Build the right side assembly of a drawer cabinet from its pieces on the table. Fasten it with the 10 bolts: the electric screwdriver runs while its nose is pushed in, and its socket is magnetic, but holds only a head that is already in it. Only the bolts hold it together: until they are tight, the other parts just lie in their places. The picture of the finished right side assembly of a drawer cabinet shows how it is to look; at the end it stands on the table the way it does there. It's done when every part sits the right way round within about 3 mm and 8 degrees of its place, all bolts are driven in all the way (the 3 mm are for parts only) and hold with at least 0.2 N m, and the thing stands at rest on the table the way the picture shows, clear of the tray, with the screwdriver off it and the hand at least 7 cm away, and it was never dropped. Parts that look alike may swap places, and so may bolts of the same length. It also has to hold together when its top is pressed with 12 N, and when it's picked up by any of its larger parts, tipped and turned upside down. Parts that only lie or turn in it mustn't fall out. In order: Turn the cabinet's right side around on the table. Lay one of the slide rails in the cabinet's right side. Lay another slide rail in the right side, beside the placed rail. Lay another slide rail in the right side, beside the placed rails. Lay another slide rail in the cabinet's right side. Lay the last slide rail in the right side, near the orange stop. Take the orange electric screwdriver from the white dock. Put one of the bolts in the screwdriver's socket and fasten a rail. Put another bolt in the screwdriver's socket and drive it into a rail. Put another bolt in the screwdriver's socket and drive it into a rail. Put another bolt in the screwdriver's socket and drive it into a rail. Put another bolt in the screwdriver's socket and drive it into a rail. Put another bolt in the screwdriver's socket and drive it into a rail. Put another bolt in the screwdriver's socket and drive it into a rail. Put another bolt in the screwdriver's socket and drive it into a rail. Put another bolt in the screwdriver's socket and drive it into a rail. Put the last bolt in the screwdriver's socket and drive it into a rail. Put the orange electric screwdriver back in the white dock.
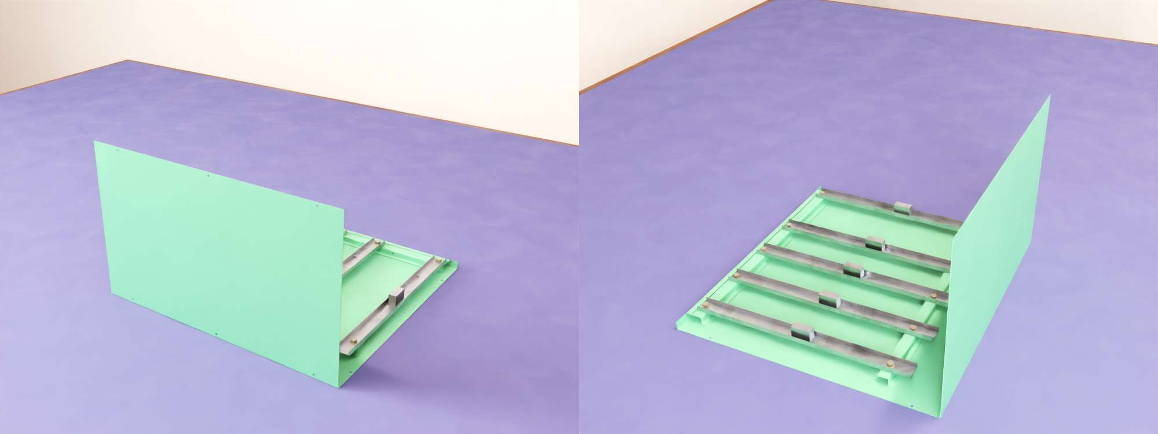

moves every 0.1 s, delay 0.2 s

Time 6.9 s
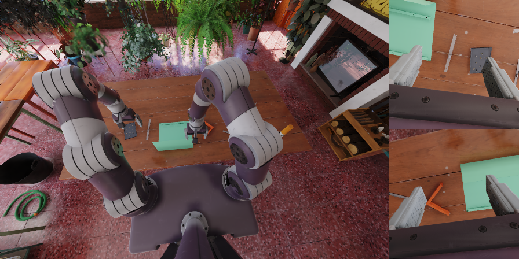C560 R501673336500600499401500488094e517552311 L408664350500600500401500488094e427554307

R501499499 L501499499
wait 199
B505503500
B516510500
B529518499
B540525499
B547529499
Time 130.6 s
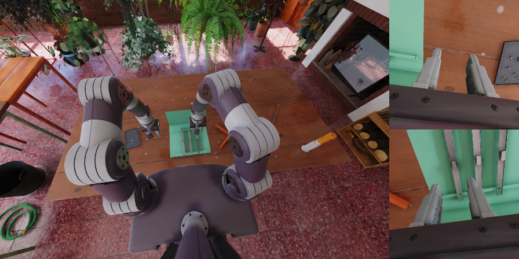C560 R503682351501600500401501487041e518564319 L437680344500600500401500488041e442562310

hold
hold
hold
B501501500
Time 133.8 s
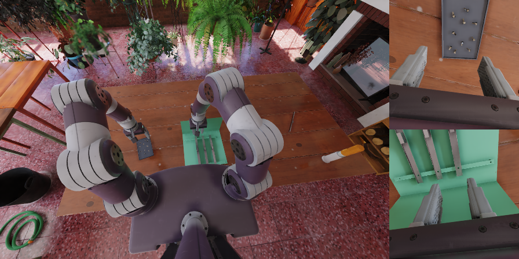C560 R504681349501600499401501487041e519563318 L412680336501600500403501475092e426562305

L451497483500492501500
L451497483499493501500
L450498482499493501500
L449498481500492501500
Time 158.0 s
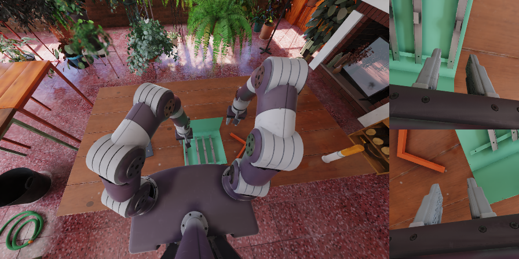C560 R554665356500600499401500513041e548552314 L484689336500600500401500488041e472568309

B502473500
B503462500
B503453500
B503445500
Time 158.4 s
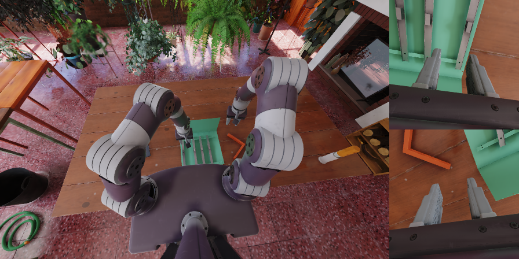C560 R554665356500600499401500513041e550552315 L485689336501600500401501488041e474568310

B504439500
B504434500
B504433500
B504433500
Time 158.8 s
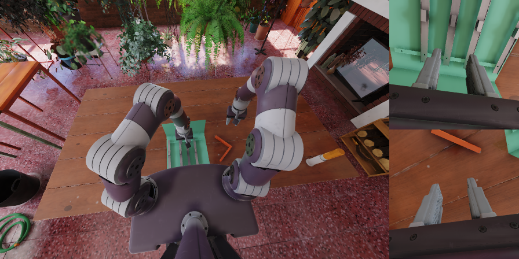C560 R554665356500600499401500513041e549552314 L484689336500600500401500488041e473568310

B504436500
B504441500
B503448500
B503457500
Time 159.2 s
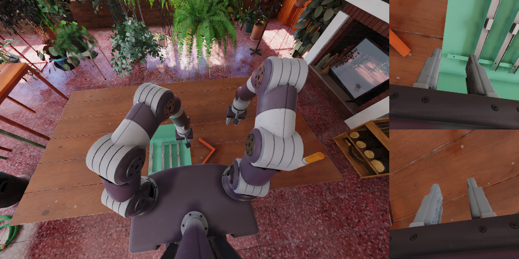C560 R553666356500600499401500513041e544552313 L483689336500600500401500488041e468568309

B502467500
B502478500
B501489500
hold
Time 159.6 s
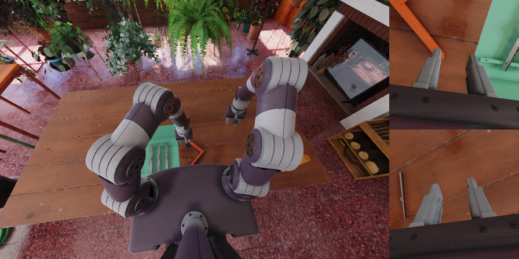C560 R553666355500600499401500513041e547552314 L483689335500600500401500488041e470568309

hold
hold
hold
hold
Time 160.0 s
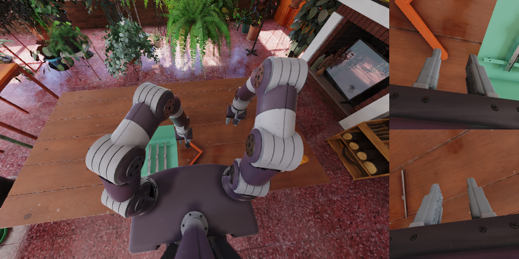C560 R554665356500600499401500513041e549552314 L484689336500600500401500488041e472568310

hold
hold
hold
hold
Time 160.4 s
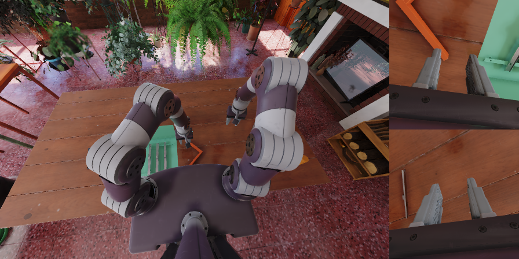C560 R554665356500600499401500513041e548552314 L484689336500600500401500488041e472568309

hold
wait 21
R504500499500501500500
R517505500500505500500
R531510500500509500540
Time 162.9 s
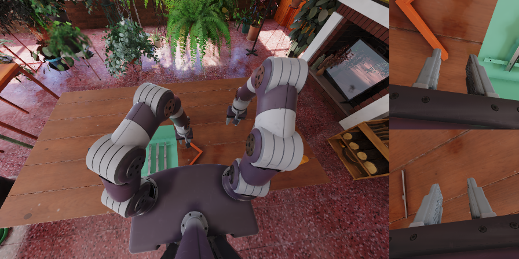C560 R554665356500600499401500514041e549552314 L484689336500600500401500488041e472568309

R544513501500512500540
R551515501500514499540
R554516500500515499520
R553515500501515499500
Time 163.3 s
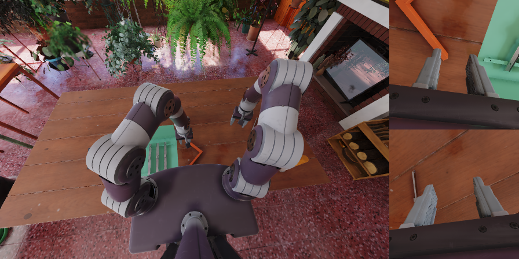C560 R571671356499600499405499530082e559557318 L484689336500600500401500488041e472568309

R549513500501514499500
R542512500500512498500
R530509500500509498500
R519505500501505499500
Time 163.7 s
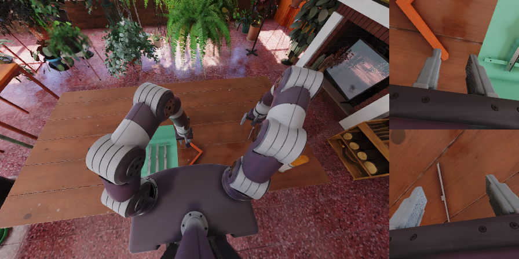C560 R589677357498600499412499547094e571565320 L484689336500600500401500488041e472568309

R509501499501502499500
R502499498500501499500
hold
hold
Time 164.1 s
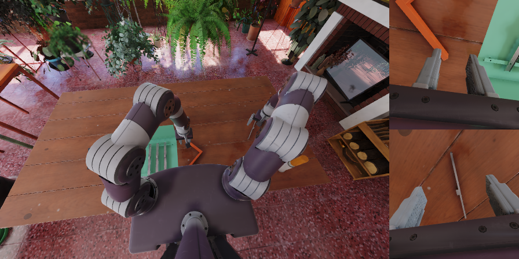C560 R597679357499600499415500552094e574567320 L484689336500600500401500488041e472568309

hold
hold
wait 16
R499499499500500500460
R502507504500500500460
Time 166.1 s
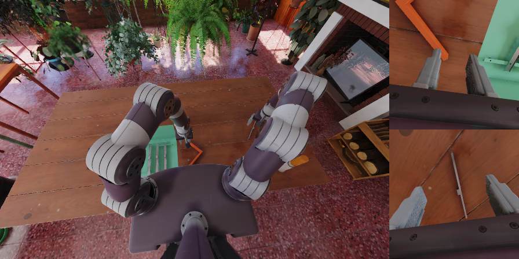C560 R597679357500600499415500553094e574567320 L484689336500600500401500488041e472568309

R506519512500499500460
R510529519501498500477
R513533522501498499500
R514534522
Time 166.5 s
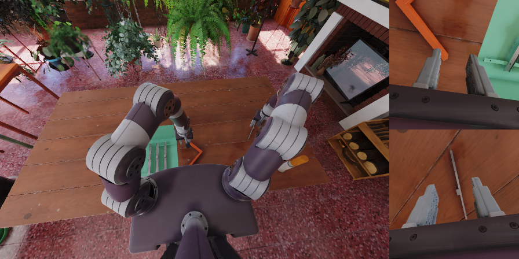C560 R599685361499600499415500552054e577575325 L484689336500600500401500488041e472568310

R513535521501499499500
R510531517
R506525511501499499500
R503518505
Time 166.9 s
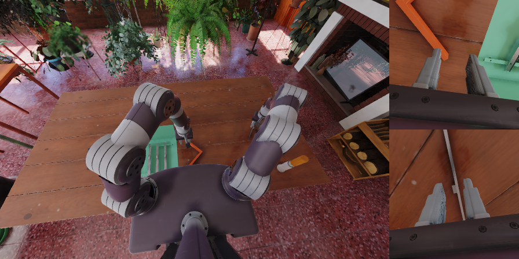C560 R604700370500600498414500550030e581592331 L484689335500600500401500488041e472568309

R501512502
R500507500
hold
R499499499501500500500
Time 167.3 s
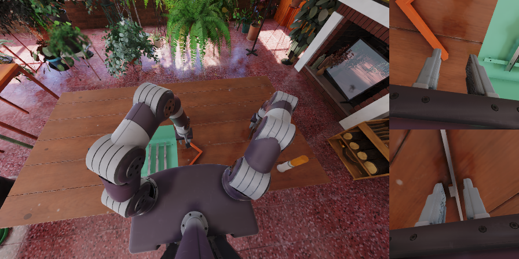C560 R605708372500600499413501550030e581598333 L484689335500600500401500488041e472568309

hold
hold
hold
R500499499500500500478
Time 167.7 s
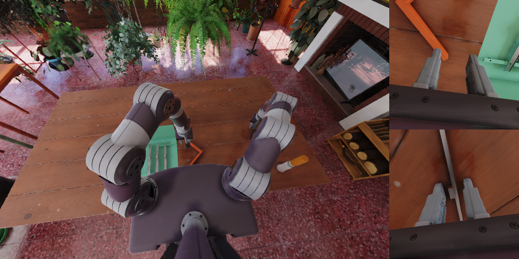C560 R605708372500600500413500550030e581598333 L484689336500600500401500488041e472568309

hold
R501499499
hold
hold
R499498499500500500497
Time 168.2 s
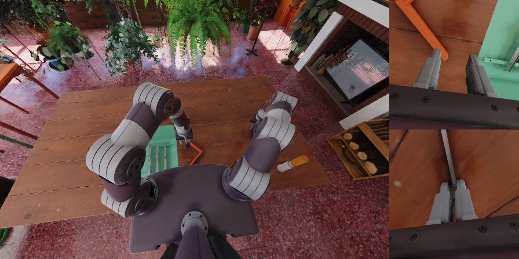C560 R606708372500600500413500550011e582598333 L484689336500600500401500488041e472568309

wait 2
R499496499 L499498500
R499486500 L497493501500500498500
R494476499500502500500 L496487503501500496500
R481467496500510500500 L495484504501500495500
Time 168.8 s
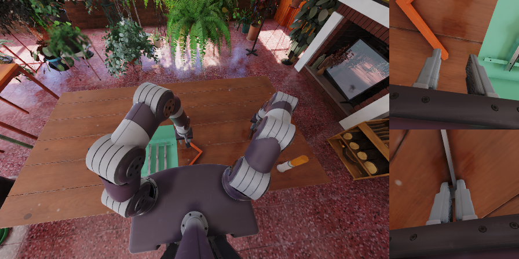C560 R606706372500600500413500550011e581596332 L483688336501600500401501488041e471567309

R469465493500518500500 L495482505501500494500
R459470490500524500500 L495481506501500492500
R453476489499528501500 L495480506501500490500
R450479488499531501500 L495479506501500490500
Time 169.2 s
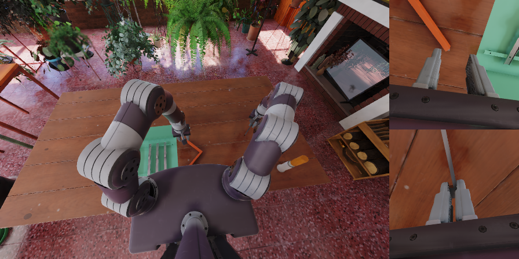C560 R594693370501600500427500568011e574581330 L482681339510599502401511488041e465562306

R448480487499531502500 L495479506501500490500
R447482485499531504500 L496481506501500489500
R446482485498531507500 L496481506501500489500
R446481486496531510500 L496480506501500490500
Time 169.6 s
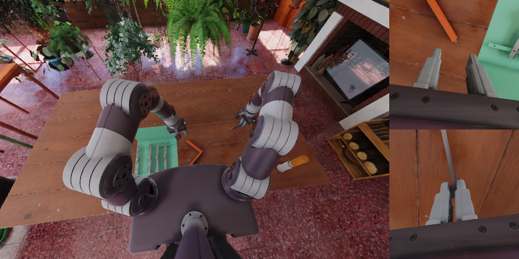C560 R573685365498600500464500593011e562570327 L480672342526597503404526488041e458558302

R446481486495531513500 L496480505501500490500
R446480486494531514500 L496480505502500489500
R445480487492531515500 L497480506502500489500
R445480487490530515500 L496480506501500489500
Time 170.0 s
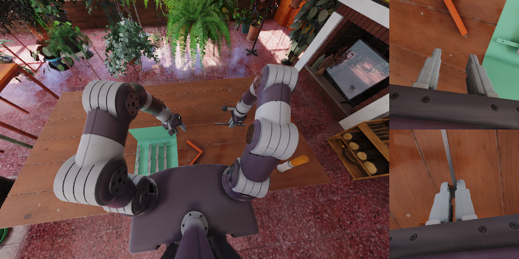C560 R551677359483598498509504600011e554562323 L479664344540591505409541489041e452556299

R445480488488530516500 L496481506501500489500
R445480488487529516500 L496481506501500490500
R444480488485528516500 L495480506501500490500
R444479487484528515500 L495479505501500490500
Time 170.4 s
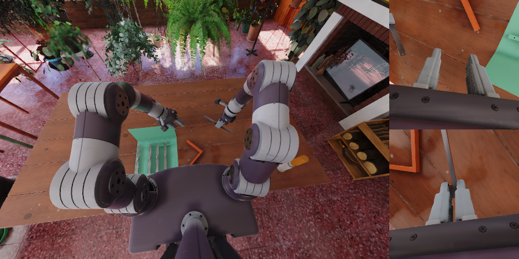C560 R528669354461592494547525584011e548557320 L477656347554584507417554489041e447555297

R444478486483527515500 L495479505501500490500
R445478486481526514500 L495480505501500491500
R447478486480525512500 L495483505501500493500e492492507
R450479487480523510500e482495494 L496485505501500495500e493485514
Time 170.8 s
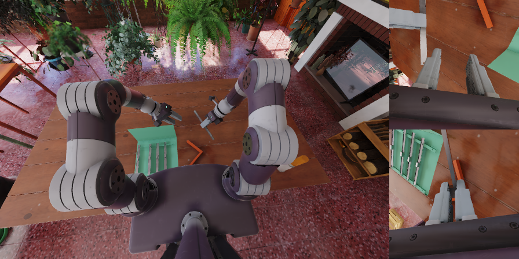C560 R505661349442581492567554551011e541554318 L475647350565575508425566490041e443554297

R456482490482519508500 L496488504500500497500e493483517
R466487492486515506500e487500493 L498492502500500497500e495487513
R478491494491510503500 L499493501
R490496496495505502500 L500497499e498496504
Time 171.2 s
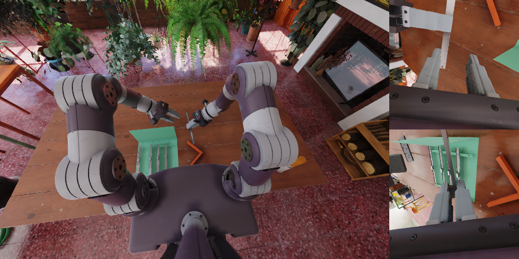C560 R486659344431572491571570513011e534557315 L474647352570571509430570491041e441554302

hold
hold
hold
hold
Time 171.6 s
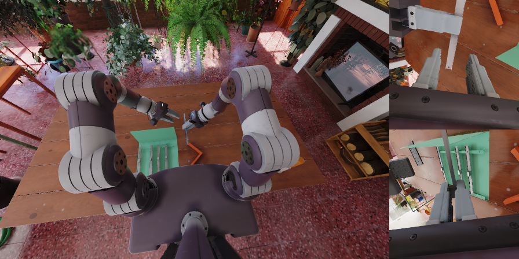C560 R484659344430571490570571509011e533559315 L473648352570571509430571491041e440554303

hold
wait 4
R500499499
hold
hold
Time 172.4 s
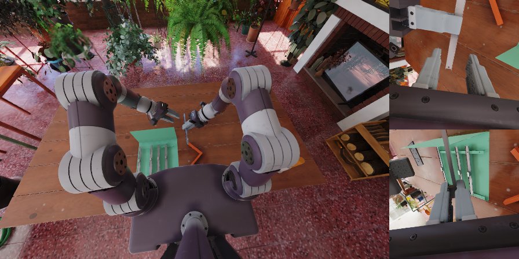C560 R484659344430571490570571509011e533558315 L474648352570571509430570491041e440554303

L500499499499498500500
L501499497493493499500
L501499495486486498500
L501499493479479497500
L501499491474474497500
R500499499 L502499490471471497500
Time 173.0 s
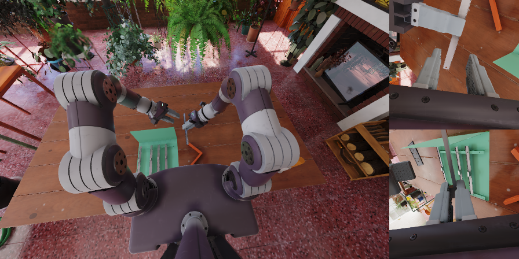C560 R484659344430571490570571509011e533558315 L474648351570571509434569471041e440553303

L502499490471470496500
L502500490471470496500
L502499490470470496500
L502499490470471496500
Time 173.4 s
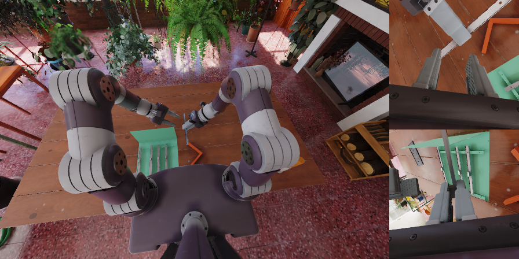C560 R484659344430571490570571509011e533558315 L474648348570571509461549422041e441551302

L502499490470471497500
L502499490470470497500
L502498491470470496500
L501499491471470496500
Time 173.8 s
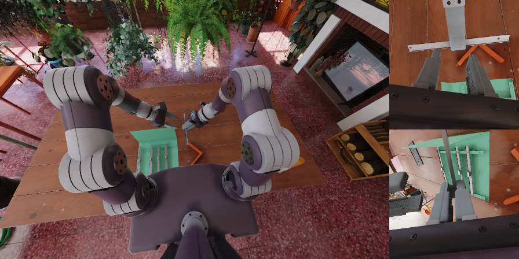C560 R484659344430571490570571509011e533558315 L475647344570571508503508400041e441548301

L501499490471470497500
L501500490470470497500
L502500490470470496500
L502500490470470496500
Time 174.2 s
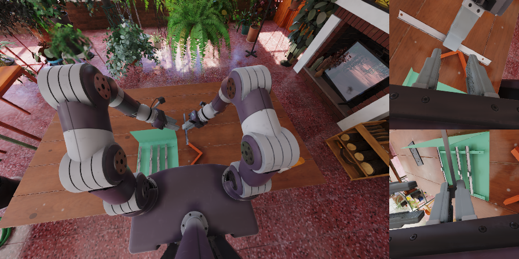C560 R484659344430571490570571509011e533558315 L475647340570571509545466418041e441547300

L501499490471470496500
L501498490471471496500
L501498491473473497500
L502499492477478498500
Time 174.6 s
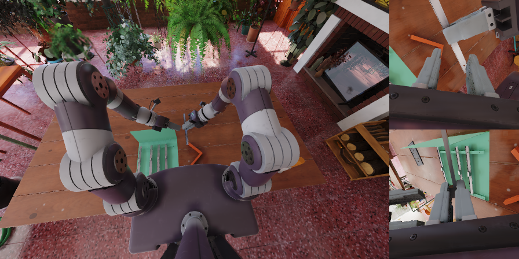C560 R484659344430571490570571509011e533558315 L476647336570571509569436466041e441545299

L502500494483484498500
L501500496491491499500
hold
hold
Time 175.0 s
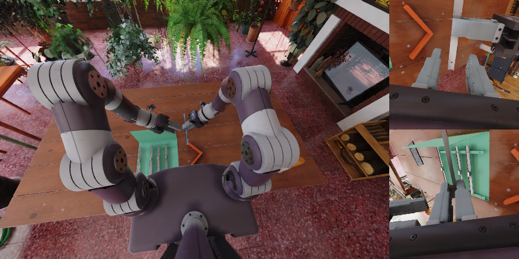C560 R484659344430571490570571509011e533558315 L476647334570571508570429508041e441544298

hold
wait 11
L500499499500500500489
L507507500
L518518502501500500500
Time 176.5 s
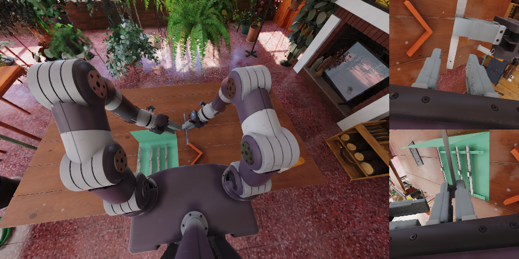C560 R484659344430571490570571509011e533558315 L477648334570571508570430509030e441544298

L523524502
L522522502
L518517501
L513511500
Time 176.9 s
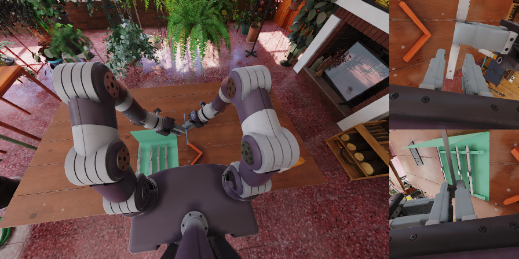C560 R484659344430571490570571509011e533558315 L485656335570571508570429509030e445550305

L507506499
hold
hold
L500499499
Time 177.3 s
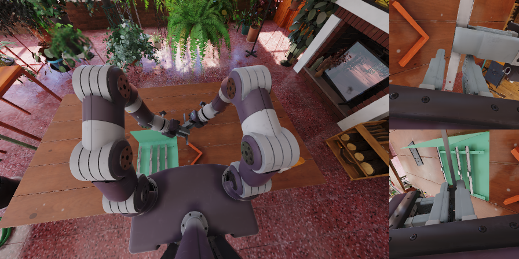C560 R484659344430571490570571509011e533558315 L488659335570571509570430509030e448553308

hold
L500499499500500500480
hold
hold
hold
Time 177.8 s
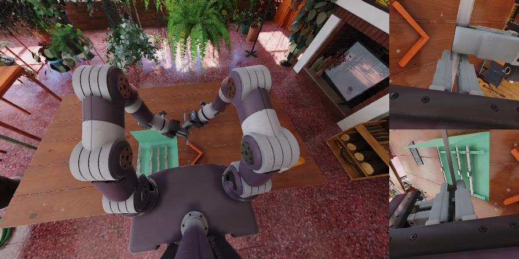C560 R484659344430571490570571509011e533558315 L488659335570571509570430509014e448553308

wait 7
R500499499500500500519
hold
hold
hold
hold
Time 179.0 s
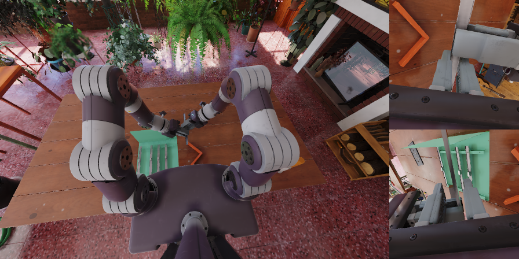C560 R484659344430571490570571509030e533558315 L488659335570571509570430509014e448553308

R503497499
R508492500
R513488501503498499500 L499502498504504501500
R517486501506494499500 L498506498510511504500
R519487503512487498500 L495510497517519508500
R521492504520479496500 L492513495522526512500
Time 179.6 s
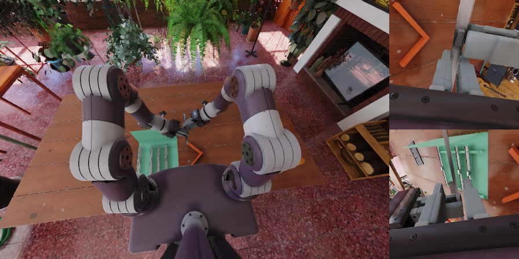C560 R488656344431571491570570512030e536555313 L488660335570571508571430503014e448554308

R521496505525472493500 L491515494523530515500
R522498504527467490500 L490516493523533517500
R522499504527464488500 L489517493521535518500
R522500504526462486500 L488517493519536519500
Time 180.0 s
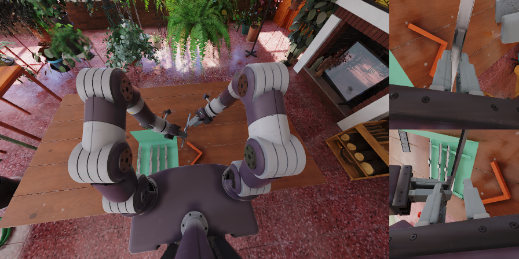C560 R497653347439578492564556554030e538552309 L485666333558581507574450454014e450554306

R522501504524460485500 L488516493517538519500
R522502505521459484500 L488515493515539519500
R522502505518458484500 L488516493512540519500
R522501506516457484500 L488516493510540518500
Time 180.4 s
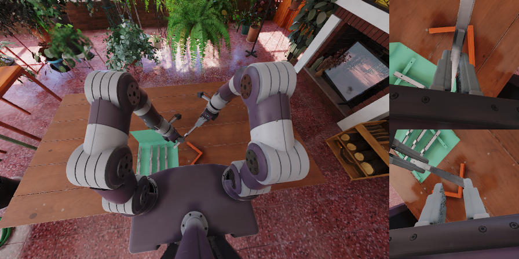C560 R506653349459591494527519594030e537549305 L479674331537593504544486411014e455555305

R521501506513457484500 L489516494508541517500
R521501505511456484500 L489515493505541515500
R517501503507463488500 L491512494503534512500
R511500502504475492500 L494508496502523507500
